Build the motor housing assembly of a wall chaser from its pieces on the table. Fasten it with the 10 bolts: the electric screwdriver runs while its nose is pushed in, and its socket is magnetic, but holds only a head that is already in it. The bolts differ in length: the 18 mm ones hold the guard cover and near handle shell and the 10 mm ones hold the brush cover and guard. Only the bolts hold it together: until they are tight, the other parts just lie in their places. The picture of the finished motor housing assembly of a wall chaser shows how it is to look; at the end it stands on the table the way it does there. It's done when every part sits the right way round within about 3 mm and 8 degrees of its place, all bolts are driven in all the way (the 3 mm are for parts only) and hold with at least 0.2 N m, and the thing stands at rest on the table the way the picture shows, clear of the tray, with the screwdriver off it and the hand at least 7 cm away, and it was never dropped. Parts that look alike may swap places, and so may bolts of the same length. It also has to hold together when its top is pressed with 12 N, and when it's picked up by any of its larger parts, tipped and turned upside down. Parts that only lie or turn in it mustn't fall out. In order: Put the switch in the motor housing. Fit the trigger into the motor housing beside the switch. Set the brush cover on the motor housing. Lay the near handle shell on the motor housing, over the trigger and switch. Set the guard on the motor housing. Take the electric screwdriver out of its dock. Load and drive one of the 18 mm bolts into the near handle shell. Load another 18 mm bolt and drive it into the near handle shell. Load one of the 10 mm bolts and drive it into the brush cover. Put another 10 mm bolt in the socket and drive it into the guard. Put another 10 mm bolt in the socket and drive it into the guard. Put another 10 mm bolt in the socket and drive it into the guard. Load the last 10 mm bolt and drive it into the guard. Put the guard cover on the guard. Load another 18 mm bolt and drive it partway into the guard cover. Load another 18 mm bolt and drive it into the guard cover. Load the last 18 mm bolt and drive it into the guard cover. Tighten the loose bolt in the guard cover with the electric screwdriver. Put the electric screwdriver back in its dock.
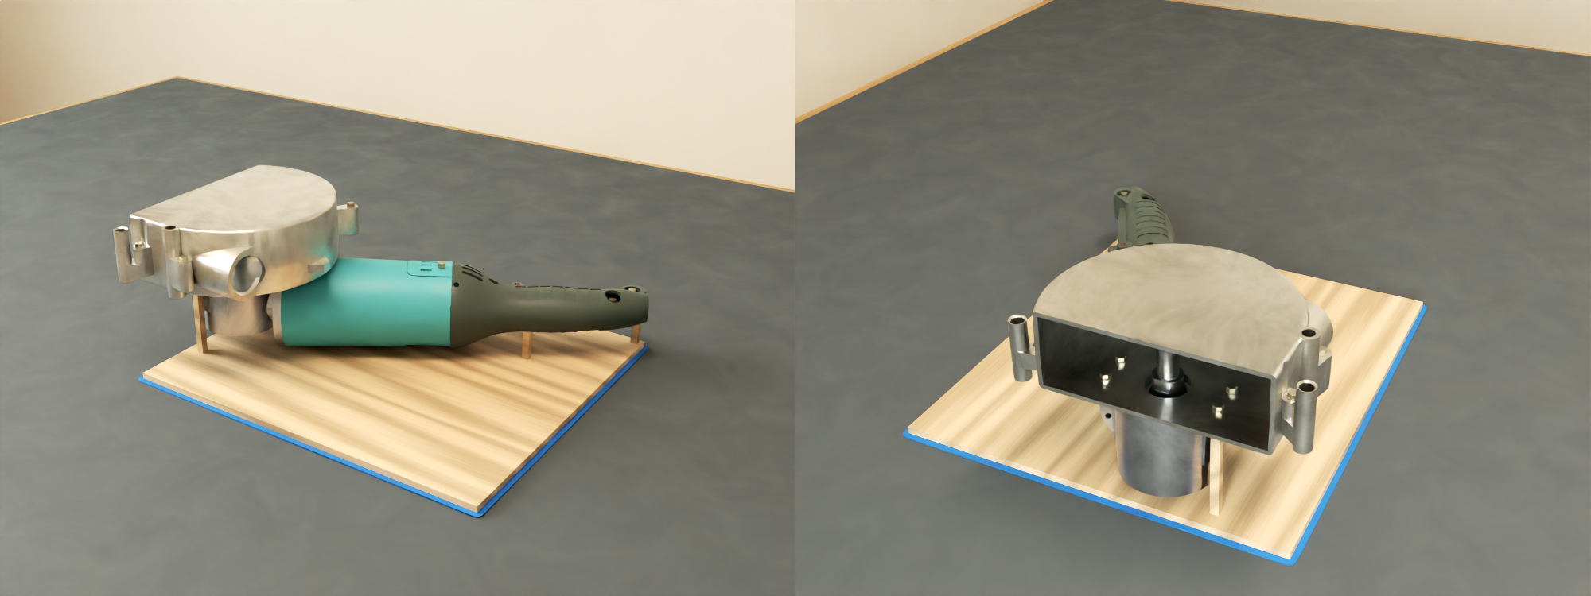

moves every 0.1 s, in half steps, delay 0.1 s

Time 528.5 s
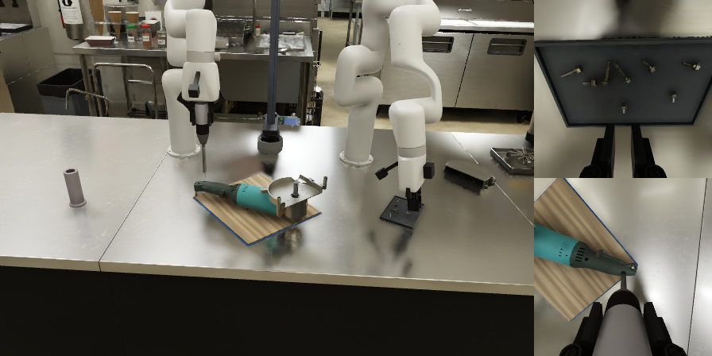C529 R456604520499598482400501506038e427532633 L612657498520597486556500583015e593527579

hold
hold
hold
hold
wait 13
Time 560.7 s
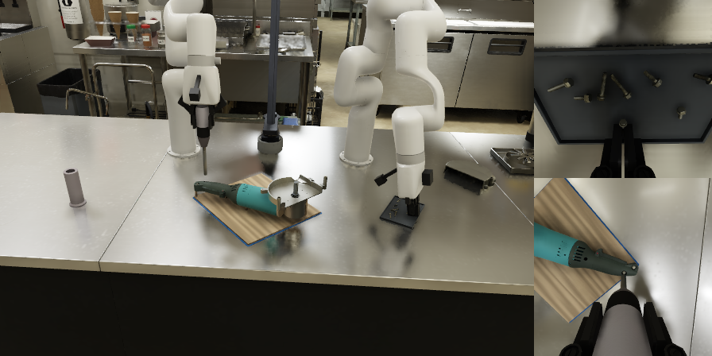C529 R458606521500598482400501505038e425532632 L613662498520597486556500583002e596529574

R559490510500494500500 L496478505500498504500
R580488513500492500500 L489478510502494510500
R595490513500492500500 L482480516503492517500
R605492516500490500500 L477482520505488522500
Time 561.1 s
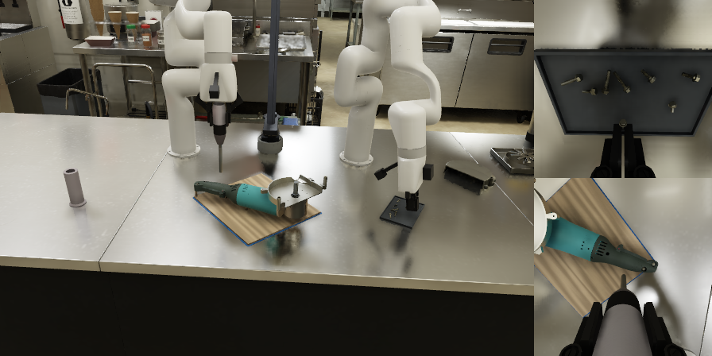C529 R474604523500598482400500501038e426530629 L611657500513598488553503585002e593527580

R607490517500490500500 L473488525505486527500
R607490517500490500500 L467492529508484530500
R609490518500490500500 L464496530509484533500
R607494517500490500500 L466492526509484533500
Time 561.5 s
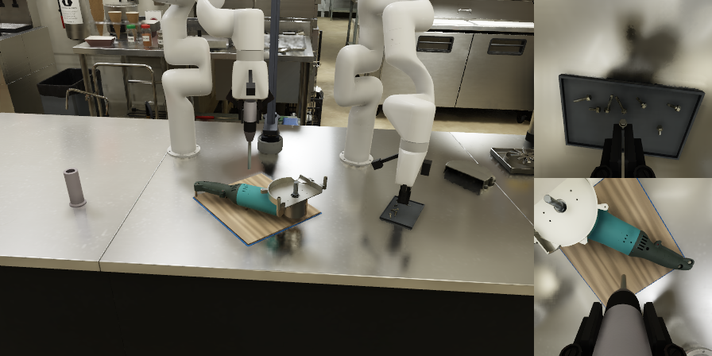C529 R496603526501598482400500493038e429528619 L604655506494600494542509590002e590526585

R606492514499490497500 L465492528512484532500
R603494515499490497500 L468492527512484532500
R604492518500490500500 L467494529514484531500
R602494517500490500500 L467494529514484531500
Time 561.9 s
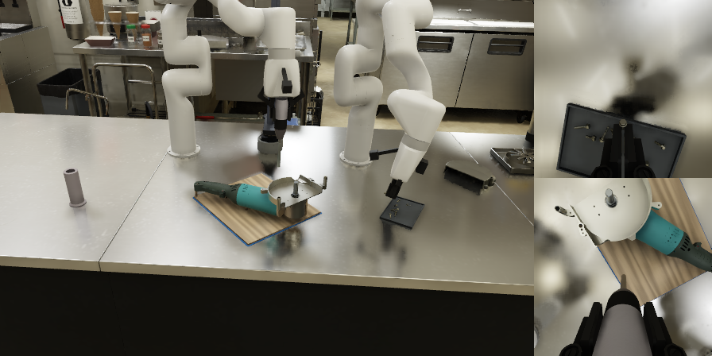C529 R518602530502598482401500486038e433526605 L597654512472596499530509595002e590526587

R605492516501490498500 L467492529516484532500
R602494517501490498500 L469492528517486530500
R605492516498490499500 L469494528517486530500
R600492518498492499500 L468494527517486530500
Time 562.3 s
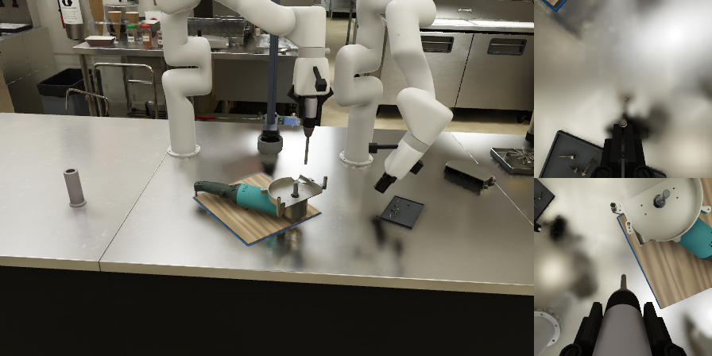C529 R540601533504598483402500479038e440529586 L590652517452588506518504598002e591526586

R588492515498492499500 L467496529519486531500
R566494511 L469494528520488529500
R548496507501496498500 L469494529521488530500
R525496503 L468492527522490528500
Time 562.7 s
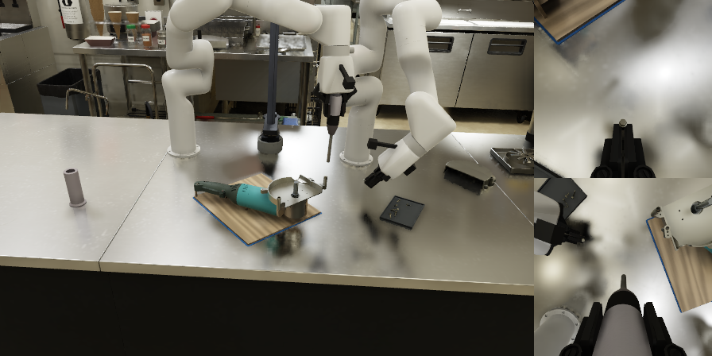C529 R555600535505598483403500475038e450535576 L583651523434574511509493599002e594527582

R509496500500498500500 L468494527522490528500
L467494529522490528500
L469494529522492528500
R498498499 L467494529522492528500
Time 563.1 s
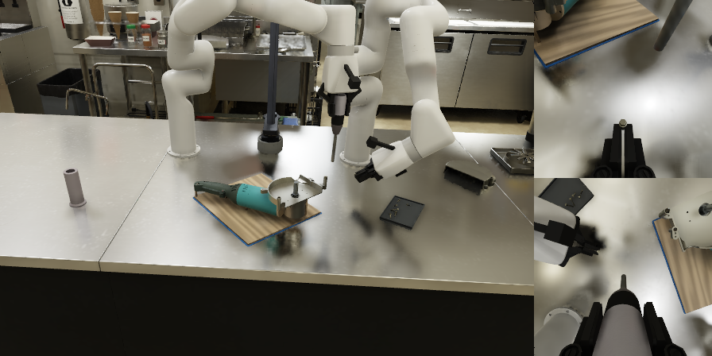C529 R556600536505598483403500474038e451536576 L576650529420558517505478597002e598528576

L466496526519494525500
L460496523516496518500
L455496521512496512500
L454498518509498509500
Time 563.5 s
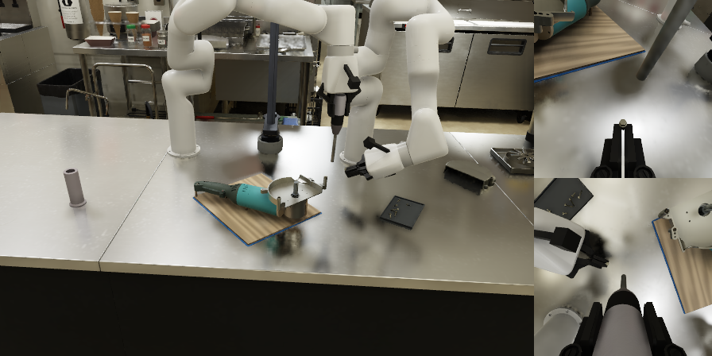C529 R556600535505598483403500474038e450536576 L567649534412543520505467594002e600530572

L458500514
L464500510
L475500506
L488500503
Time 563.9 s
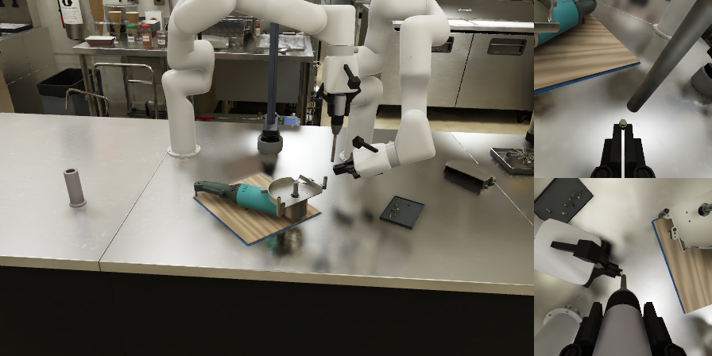C529 R556600535505598483403500474038e450536576 L560649536411542520506466594002e598529572

hold
hold
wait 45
L500496500
L498488499
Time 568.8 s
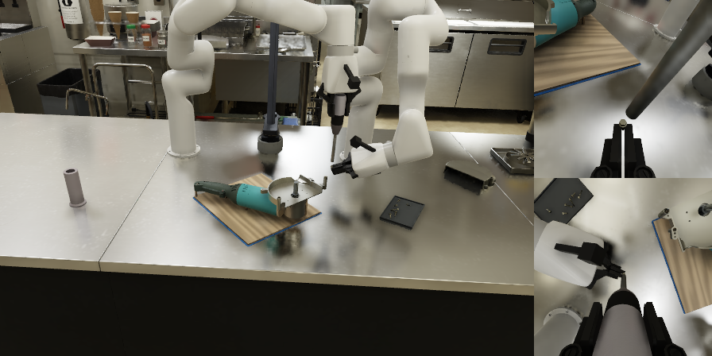C529 R556600535505598483403500474038e450536576 L560649537411542520505466594002e598529573

L498484499
L498486499
L500488500
L500490500
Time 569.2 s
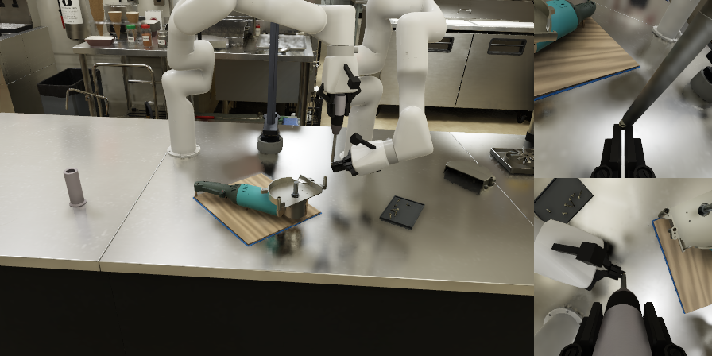C529 R556600535505598483403500474038e450536576 L559646537411542520505466594002e596528576

L503494499
hold
hold
hold
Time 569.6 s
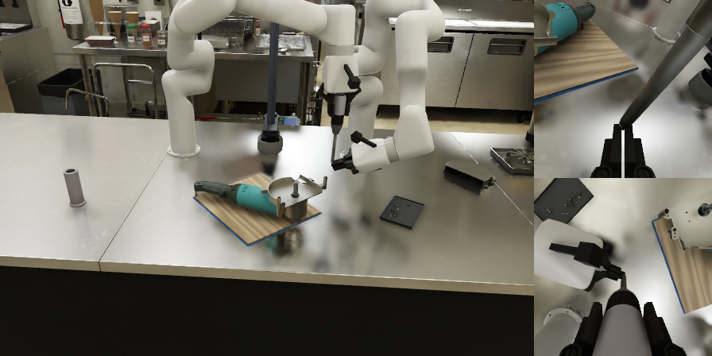C529 R556600535505598482403500474038e450536576 L560645536411542520505466594002e596528577

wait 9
L499498502
L499496502497500501500
L500498500488500501500
L501500498477500502500
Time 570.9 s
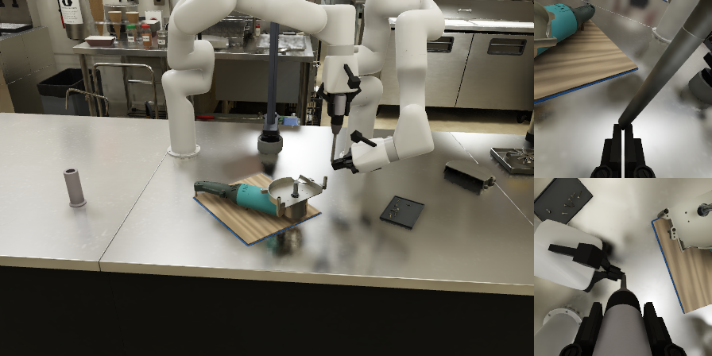C529 R556600535505598482403500474038e451536576 L559645537411542519506469595002e595528578

L499500497472500503500
L499498497472500503500
L499498497472500503500
L501500498477498502500
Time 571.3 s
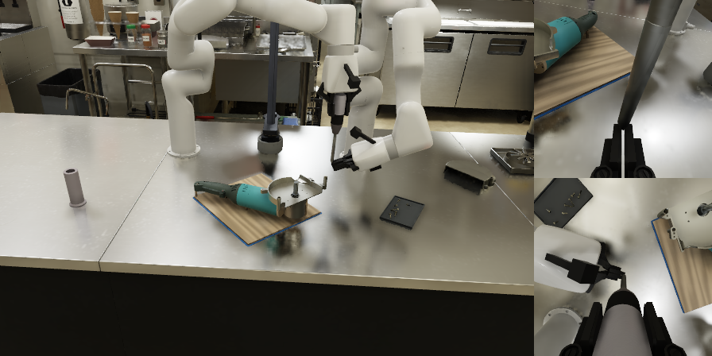C529 R556600535505598483403500474038e451536576 L559645536411544511506489599002e594527582

L501500498486498502500
hold
L500498500
hold
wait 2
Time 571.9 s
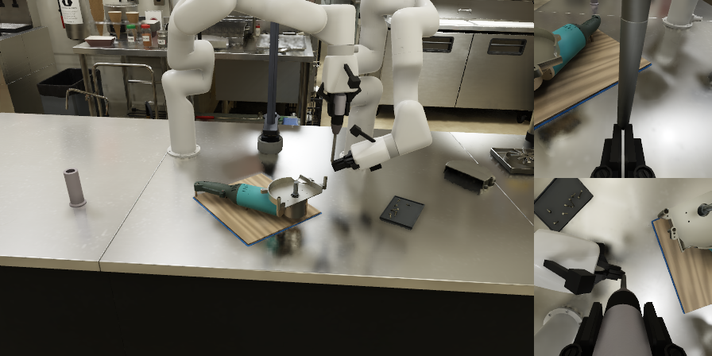C529 R556600535505598482403500474038e450536576 L559645536410544507505495600002e593527583

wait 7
R500500500500526500500
R497500501500574500500
R497500501500608500500
R497500501500618500500
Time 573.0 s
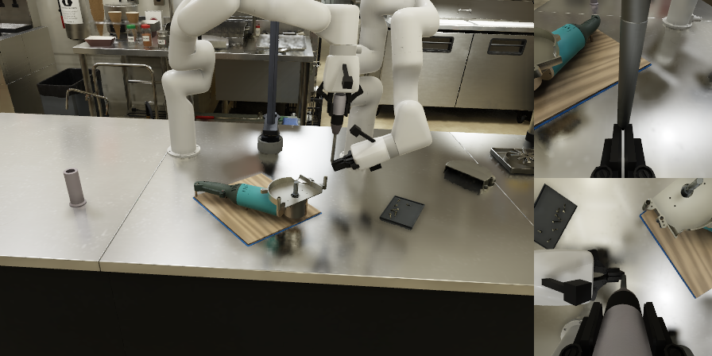C529 R556600535497598482402500520038e455538576 L559645536410543507506495600002e593527583

R499500502500614500500
R499496502500608500500
R501498503500582500500
R501498503500544500500
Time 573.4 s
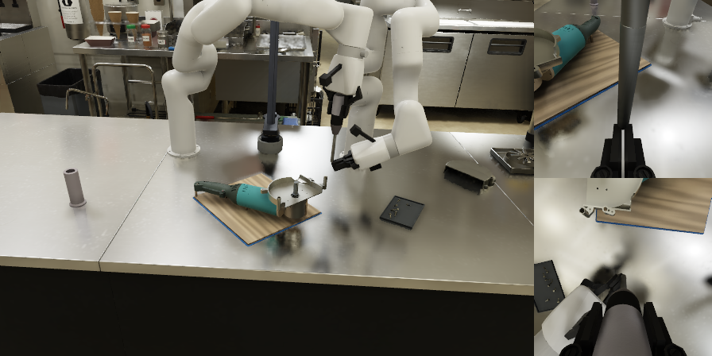C529 R555600536485598489442500581038e464544575 L559645536410543507505495600002e593527583

R502496501500486500500
R501496498501428498500
R501496498501392498500e452470500
R501496498501378498500
